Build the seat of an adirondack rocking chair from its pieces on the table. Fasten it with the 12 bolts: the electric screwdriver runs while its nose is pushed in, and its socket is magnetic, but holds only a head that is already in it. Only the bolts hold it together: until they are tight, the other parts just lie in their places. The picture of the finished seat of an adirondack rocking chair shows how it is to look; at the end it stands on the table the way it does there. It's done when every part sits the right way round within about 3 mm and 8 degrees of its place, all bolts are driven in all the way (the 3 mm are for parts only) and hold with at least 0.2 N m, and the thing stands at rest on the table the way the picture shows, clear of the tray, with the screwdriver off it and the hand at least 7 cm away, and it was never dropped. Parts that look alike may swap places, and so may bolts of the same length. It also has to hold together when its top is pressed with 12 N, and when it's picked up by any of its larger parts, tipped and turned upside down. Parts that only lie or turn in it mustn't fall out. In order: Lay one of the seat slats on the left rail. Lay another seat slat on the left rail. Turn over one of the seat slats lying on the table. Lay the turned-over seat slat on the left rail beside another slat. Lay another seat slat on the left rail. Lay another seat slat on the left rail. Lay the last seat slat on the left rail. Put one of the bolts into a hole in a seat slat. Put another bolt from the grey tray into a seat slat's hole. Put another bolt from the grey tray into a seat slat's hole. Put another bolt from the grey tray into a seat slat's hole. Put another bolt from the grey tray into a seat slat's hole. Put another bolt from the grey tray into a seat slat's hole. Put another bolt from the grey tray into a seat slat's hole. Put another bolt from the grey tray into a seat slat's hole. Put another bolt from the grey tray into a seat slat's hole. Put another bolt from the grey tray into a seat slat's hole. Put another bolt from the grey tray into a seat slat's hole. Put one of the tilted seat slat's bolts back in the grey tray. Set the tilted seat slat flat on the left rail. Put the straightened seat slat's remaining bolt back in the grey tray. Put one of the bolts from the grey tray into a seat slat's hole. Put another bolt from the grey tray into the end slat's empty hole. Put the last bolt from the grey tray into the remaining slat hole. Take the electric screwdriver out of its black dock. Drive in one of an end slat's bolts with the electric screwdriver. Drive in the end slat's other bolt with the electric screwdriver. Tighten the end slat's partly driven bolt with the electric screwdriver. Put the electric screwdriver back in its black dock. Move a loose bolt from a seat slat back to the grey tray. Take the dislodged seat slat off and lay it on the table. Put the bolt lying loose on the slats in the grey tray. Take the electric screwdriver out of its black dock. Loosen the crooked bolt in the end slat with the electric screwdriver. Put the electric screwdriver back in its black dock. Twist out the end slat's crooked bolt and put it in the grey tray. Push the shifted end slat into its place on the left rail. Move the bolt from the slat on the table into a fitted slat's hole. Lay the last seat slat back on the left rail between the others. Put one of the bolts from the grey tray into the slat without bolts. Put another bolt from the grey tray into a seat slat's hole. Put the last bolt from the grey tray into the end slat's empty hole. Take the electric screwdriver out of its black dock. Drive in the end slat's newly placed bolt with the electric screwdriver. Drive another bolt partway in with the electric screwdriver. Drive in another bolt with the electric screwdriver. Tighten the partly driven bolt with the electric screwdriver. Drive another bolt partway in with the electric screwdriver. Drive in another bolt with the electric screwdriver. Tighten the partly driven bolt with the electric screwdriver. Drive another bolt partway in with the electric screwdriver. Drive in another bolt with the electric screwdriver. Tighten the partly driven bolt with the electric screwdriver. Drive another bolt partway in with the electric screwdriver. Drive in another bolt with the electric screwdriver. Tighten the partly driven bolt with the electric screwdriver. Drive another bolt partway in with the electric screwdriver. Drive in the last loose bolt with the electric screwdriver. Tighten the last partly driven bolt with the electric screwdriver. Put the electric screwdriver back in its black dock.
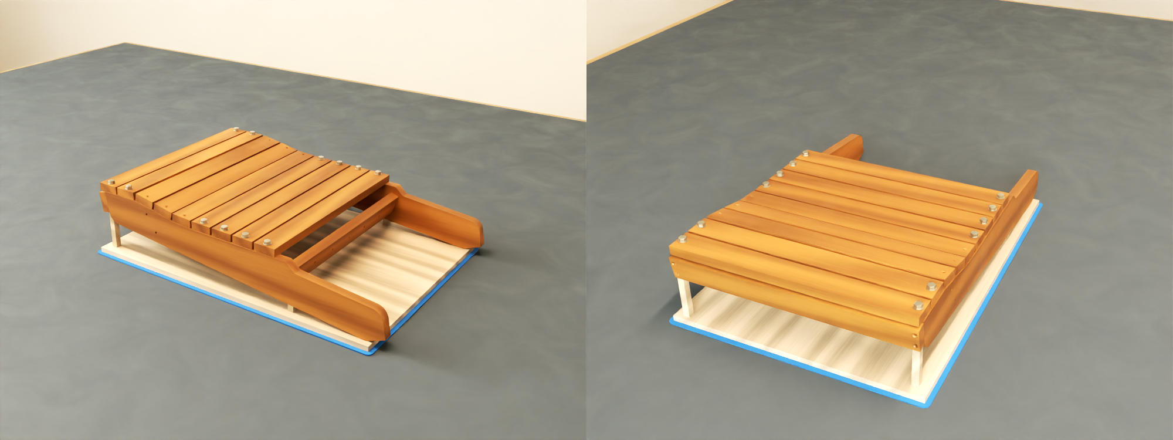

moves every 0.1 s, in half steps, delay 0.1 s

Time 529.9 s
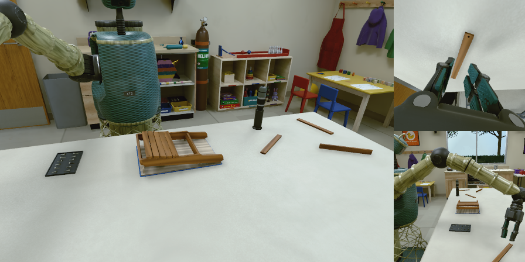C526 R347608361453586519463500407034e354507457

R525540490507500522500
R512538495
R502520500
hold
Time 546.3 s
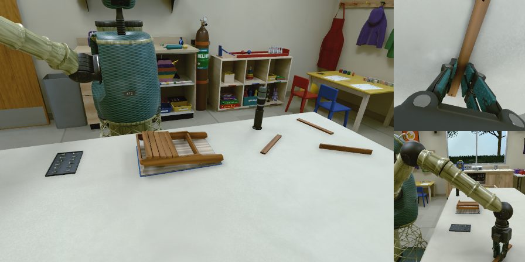C526 R326623369500600500463500407020e308500469

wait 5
R500488502
R502472502
R512452507500498500500
R529438518500492500500
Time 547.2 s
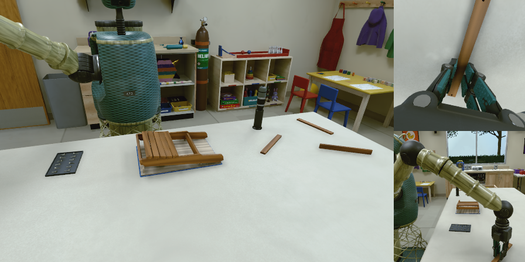C526 R326620369500600500463500407020e308499470

R552442533500482498500
R571460546502468496500e490470527
R583478551502458494500
R585486551502452492500
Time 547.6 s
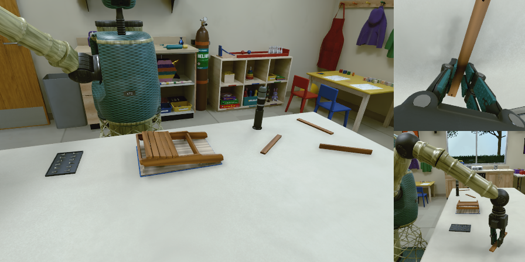C526 R336609376501600500476500403020e308491476

R587488553502452492500
R590486555502450492500
R589488553500450492500
R587488551500452492500
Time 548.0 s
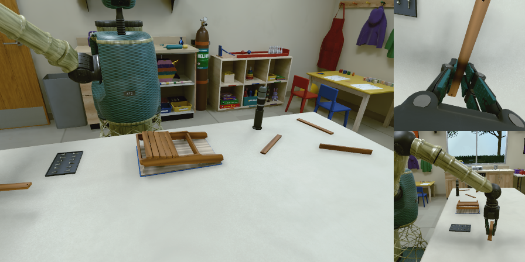C526 R355607387506600502513501401020e306488479

R587488553497452490500
R589486553497450490500
R590486555497450490500e494506498
R590488555498452492500
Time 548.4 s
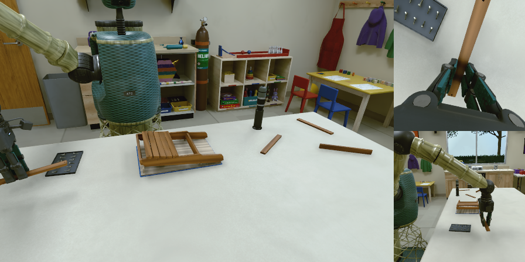C526 R374604398511599503547497412020e306486480

R588490555495452490500
R587488553495452490500
R587488553495452490500
R587488553493452490500
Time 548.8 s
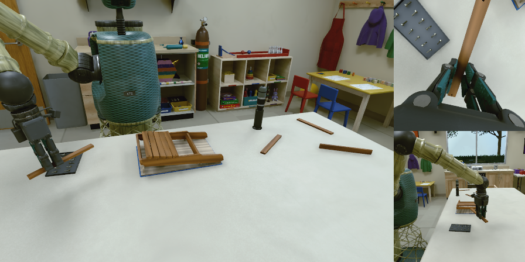C526 R390602408515599504572492432020e307487480

R587488553493452488500e507514486
R588488555493452488500
R587488553493452490500
R587488553491452491500
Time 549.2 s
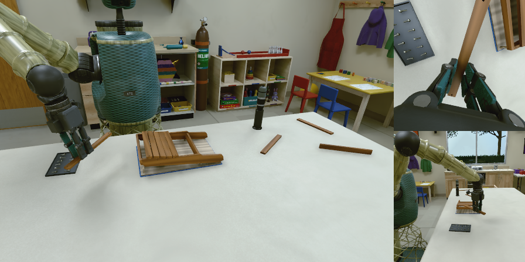C526 R412599421520598505593483467020e310488477

R587488553491452489500
R585486553491452489500
R587488553491454489500
R590492555491460491500
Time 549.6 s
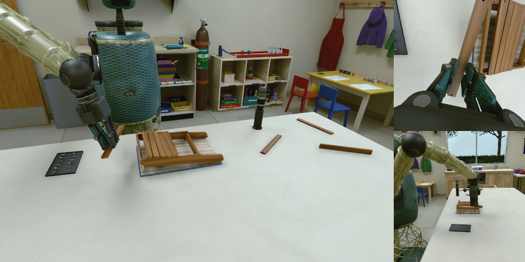C526 R430596432524597507597475503020e317490473

R579506549494470492500e543512479
R558530536496482494500
R533544520
R512542507
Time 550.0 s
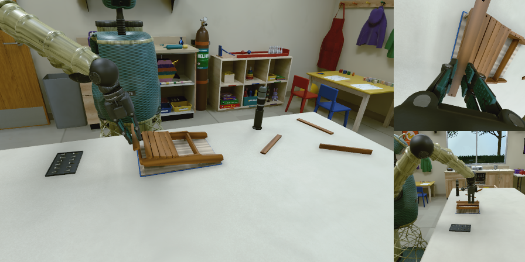C526 R446597442527596508592472526020e326492469

R502528502
R498514500
hold
hold
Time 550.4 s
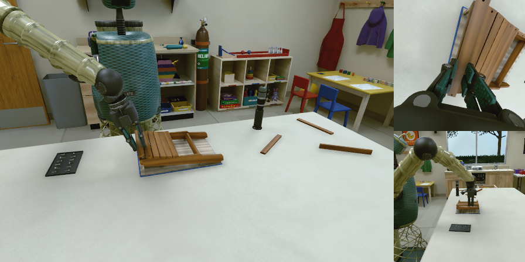C526 R448604443528596508592471527020e329494467

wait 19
R502504500
R504508500500498502500
R504508500
hold
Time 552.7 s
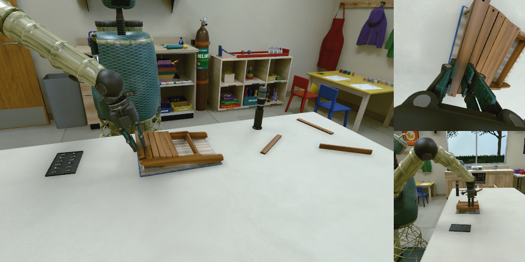C526 R449605443528596508592471527020e330494467

R502500500
hold
hold
R500500502
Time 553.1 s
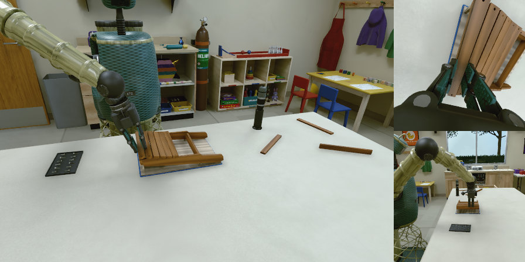C526 R449606443527596508592471527020e331494467

hold
hold
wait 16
R500500500500500500515
R500500500500500500507
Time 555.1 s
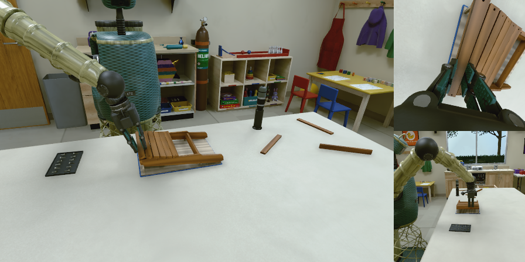C526 R449606443527596508592471527020e331494467

hold
hold
hold
hold
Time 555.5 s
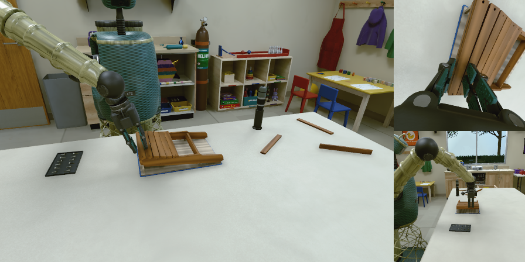C526 R449606443527596508592471527028e331494467

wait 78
R500494500
R502482500
R502470502
R500460502
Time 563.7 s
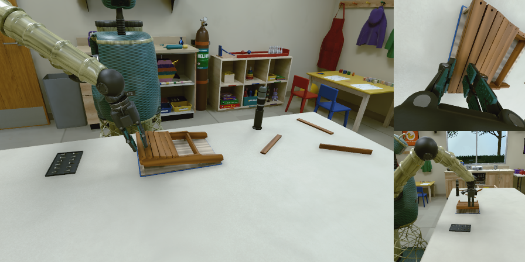C526 R449604443527596508592471527028e330494467

R500458500
R500464500
R500476500
R502488500
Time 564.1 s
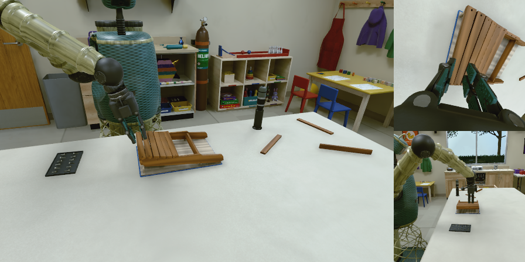C526 R449596443527596508592471527028e328491469

hold
hold
hold
hold
B500500502
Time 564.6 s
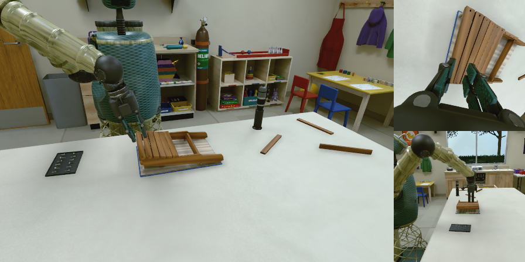C526 R449595443527596508592471527028e328490470

R508500503 B499500508
R523500509500496500500 B498500518
R537500514498494500500 B497500528
R545500517498492500500 B496500537
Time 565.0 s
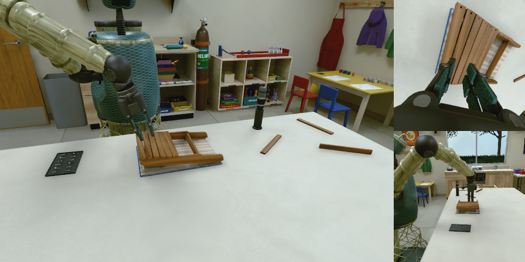C526 R458595447527596510590471532028e333490468

R545500521500492500500 B494500545
R543500521500492500500 B493500553
R542500523500492500500 B493500561
R538500524500494500500 B493500567
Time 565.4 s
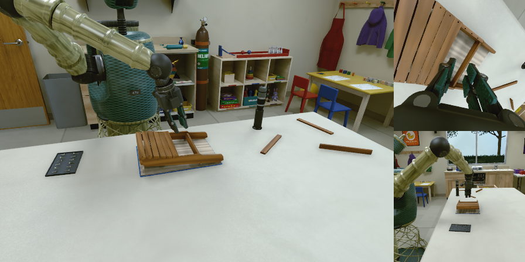C526 R488595465524596515582471550028e360491463

R532500524500494500500 B492499572
R525498522500494500500 B491499576
R519498521500496500500 B490499579
R513500515 B490499581
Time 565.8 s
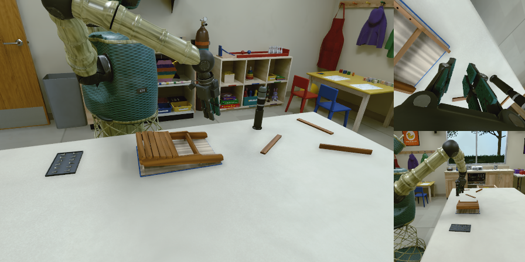C526 R521595497519596521566472570028e397491463

R509500513500498498500 B490499583
R507500510 B491499582
B491499580
R498498496 B491499577
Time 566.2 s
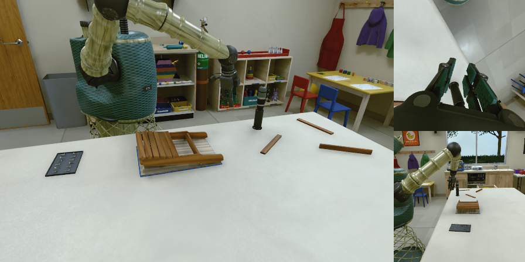C526 R543595537514596525546471584028e432491473

R495498490 B491499574
R493498484500502500500 B492499568
R491500477500504500500 B493500562
R490500473500506500500 B493500557
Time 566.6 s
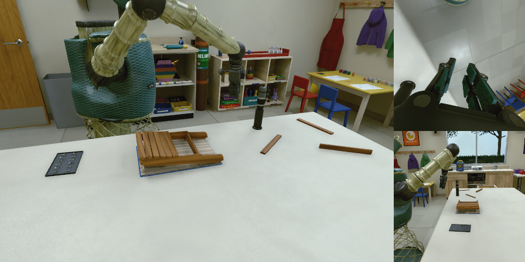C526 R552595571508596527528472592028e458491486

R492500470500506500500 B494500549
R492498466500506500500e480502475 B495500542
R491498458500506500500 B496500532
R491500452500508500500 B497500523
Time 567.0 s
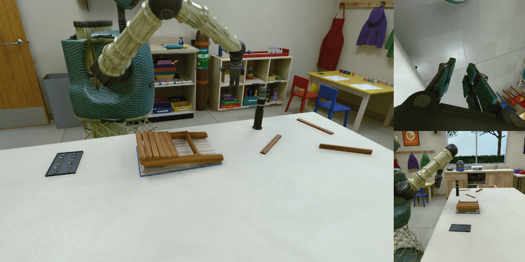C526 R554595587506596528519472594028e471491495

R491498450500508500500 B499500513
R491500450500508500500
R491500454500508500500
R492500466500506500500
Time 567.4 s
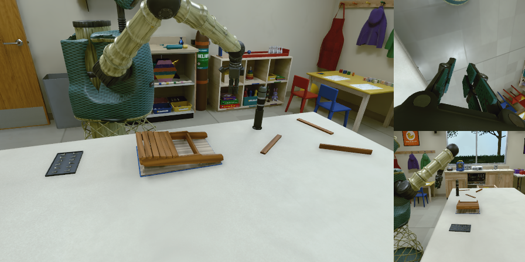C526 R553595583506596528521471593028e470490492

R495500482
R500500492
hold
hold
